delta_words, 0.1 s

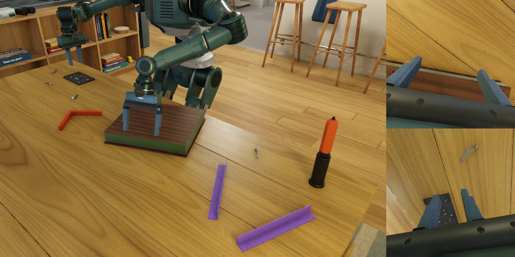R -536 516 1423, 0 100 1, -69 1 -73, 37. L -171 565 910, -11 93 -36, -96 0 29, 100. Base. Camera 661, 0 52 85, 100 0 0

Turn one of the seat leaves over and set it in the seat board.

R left 1 down 36 near 26 tipnear 1 cw 18 close 11 L right 0 B500500500
